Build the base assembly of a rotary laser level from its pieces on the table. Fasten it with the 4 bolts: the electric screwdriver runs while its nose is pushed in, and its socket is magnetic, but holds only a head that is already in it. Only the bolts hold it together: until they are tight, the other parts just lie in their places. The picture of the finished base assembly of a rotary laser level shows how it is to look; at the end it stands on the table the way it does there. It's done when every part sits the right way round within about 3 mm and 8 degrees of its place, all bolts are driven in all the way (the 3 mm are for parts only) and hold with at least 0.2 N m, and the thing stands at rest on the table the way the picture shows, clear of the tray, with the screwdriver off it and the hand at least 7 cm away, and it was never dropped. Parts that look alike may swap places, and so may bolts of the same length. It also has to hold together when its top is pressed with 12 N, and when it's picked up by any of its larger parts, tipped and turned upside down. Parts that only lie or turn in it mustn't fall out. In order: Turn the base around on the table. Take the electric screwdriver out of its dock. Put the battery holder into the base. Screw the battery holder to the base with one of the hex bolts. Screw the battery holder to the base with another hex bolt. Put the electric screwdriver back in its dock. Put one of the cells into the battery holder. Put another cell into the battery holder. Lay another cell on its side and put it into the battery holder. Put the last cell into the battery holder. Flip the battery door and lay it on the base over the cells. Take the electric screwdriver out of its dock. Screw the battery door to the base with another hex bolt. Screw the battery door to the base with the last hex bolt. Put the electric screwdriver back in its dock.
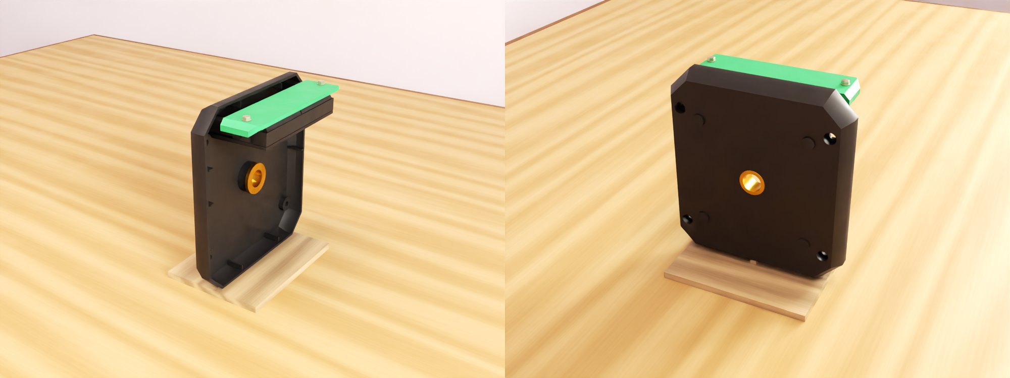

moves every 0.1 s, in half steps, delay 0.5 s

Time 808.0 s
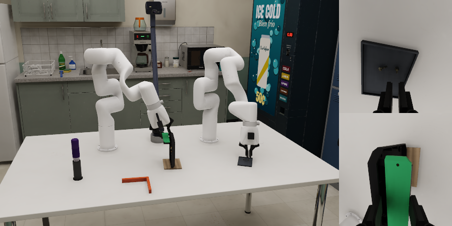C516 R497648669534594503407534491038e403550732 L613681680499597477600500495008e572551754

R496500499
R494500499
hold
hold
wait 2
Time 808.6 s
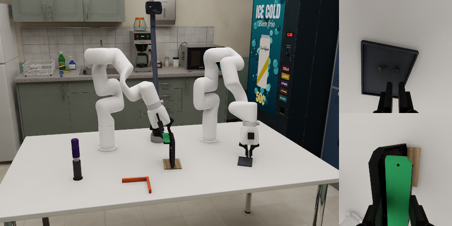C516 R497648669534594503406534491038e403550732 L613681680499597477600500495008e572551754

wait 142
R498490500
R498468500
R485454493500502502522
R455460483501504504500
R426468471503508507500
R413478464504510509500
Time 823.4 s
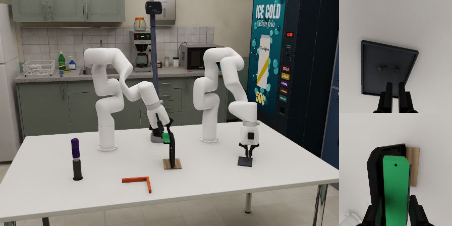C516 R496648669534594503407534491038e403550732 L613681680499597477600500495008e572551754

R407488465504510511500
R402492462504510511500e480508518
R402490460502510511500
R400490459502512511500
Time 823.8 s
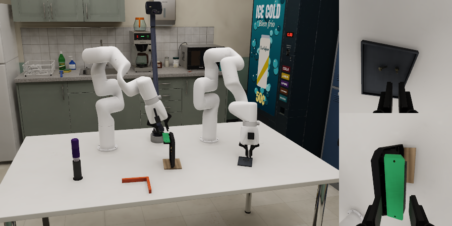C516 R492640667533594503406533492041e399551736 L613681680499597477600500495008e572551754

R408488461502512511500
R406488459502512511500
R406488461504510511500
R404488460502510511500
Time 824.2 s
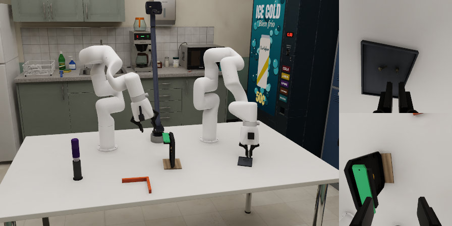C516 R472636660527596502404527500060e394553742 L613681680499597477600500495008e572551754

R406488461502510511500
R402488460502512511500
R406488461500512510500
R406490461500512510500
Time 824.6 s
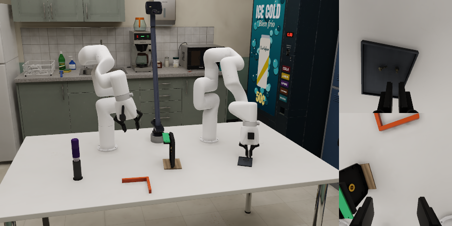C516 R451634651521598501403520509060e393554745 L613681680499597477600500495008e572551754

R402490458502512511500
R406488461502510511500
R409490463500510510500
R409488463498512510500
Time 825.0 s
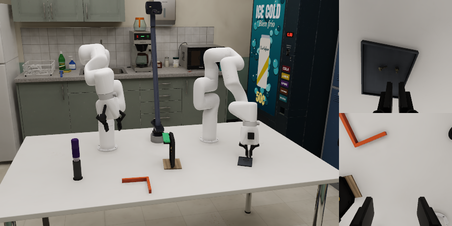C516 R430631642514599502403513518060e395553744 L613681680499597477600500495008e572551754

R418496469500510510500
R436504473498508508500
R455520481499506506500
R477532491
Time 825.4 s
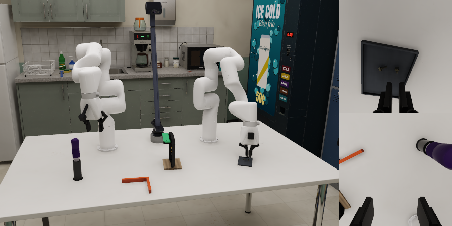C516 R409629634507600502404506526060e398552739 L613681680499597477600500495008e572551754

R496534499
R500520500
hold
hold
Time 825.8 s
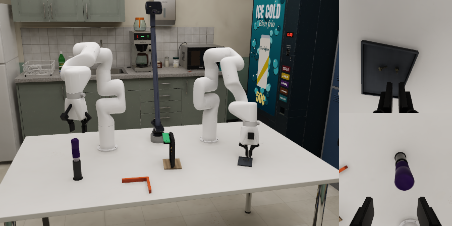C516 R391628627501600501406501533060e400551732 L613681680499597477600500495008e572551754

hold
hold
hold
hold
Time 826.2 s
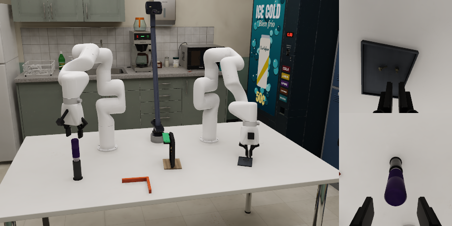C516 R388634626500600501406499535060e400550730 L613681680499597477600500495008e572551754

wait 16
R500508500
R498528502
R498548502
R500558500
R502556500
R500550502
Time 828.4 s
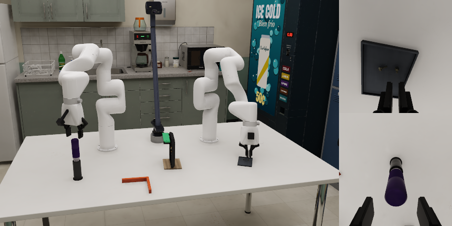C516 R388634626500600500406499535060e400550730 L613681680499597477600500495008e572551754

R498534500
R500516500
R500504500
hold
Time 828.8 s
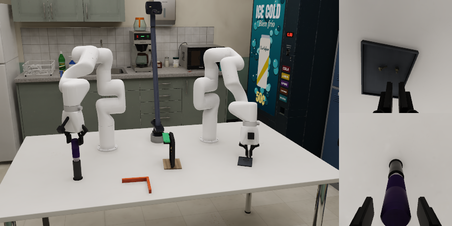C516 R388644626500600501406499535060e401550727 L613681680499597477600500495008e572551754

R500500500500500500460
R500500500500500500460
R500500500500500500460
R500500500500498500460
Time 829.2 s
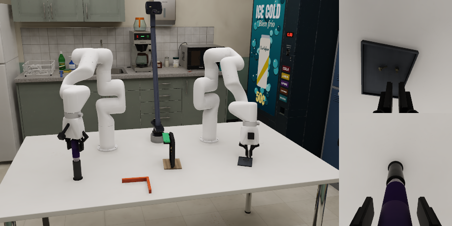C516 R388650626500600500406499535060e401550724 L613681680499597477600500495008e572551754

R500500500500498500460
R500500500500500500462
hold
hold
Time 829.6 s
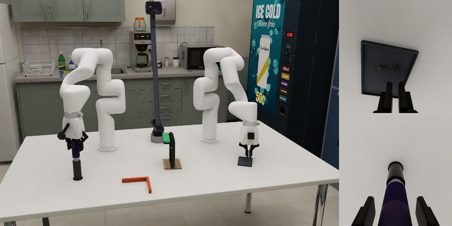C516 R388650626500600500406499535052e401550724 L613681680499597477600500495008e572551754

hold
hold
hold
hold
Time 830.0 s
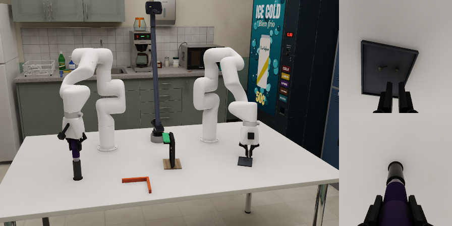C516 R388650626500600500406499534036e401550724 L613681680499597477600500495008e572551754

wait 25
R500498500
R500480500
R498456500
R498426498
R502410498
R505396497
R504394499
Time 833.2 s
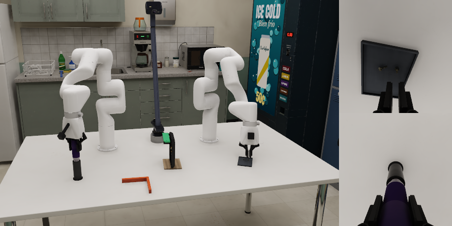C516 R388650626500600500406499534035e401550724 L613681680499597477600500495008e572551754

R529410510500492500500
R558432526500482500500
R580458537500474500500e484508540
R589470543500472500500
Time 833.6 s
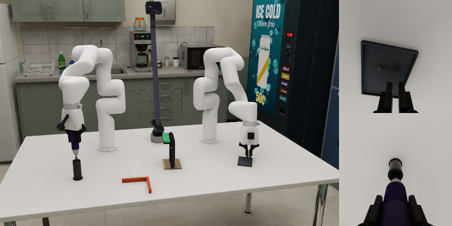C516 R388637626499600500406499534035e400550729 L613681680499597477600500495008e572551754

R592480547500470500500
R596482548500470500500
R591482545500472500500
R595484546502470500500
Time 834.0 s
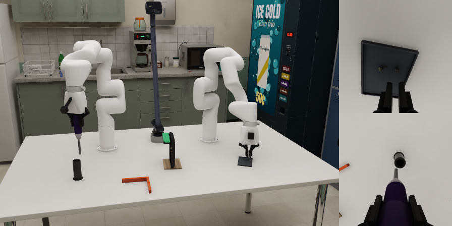C516 R396618630499600500403499526035e398551738 L613681680499597477600500495008e572551754

R593482545502470498500
R593482545500472498500
R593480545500472500500
R591480545500470500500
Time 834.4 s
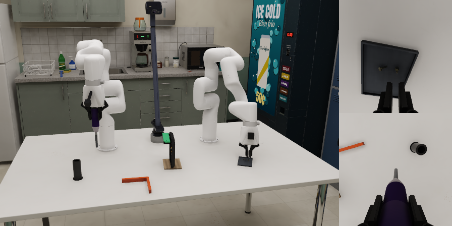C516 R414614638499600499400499507035e396553744 L613681680499597477600500495008e572551754

R591480543500470500500
R592480541500472500500
R593480543502472498500
R595480546500470498500
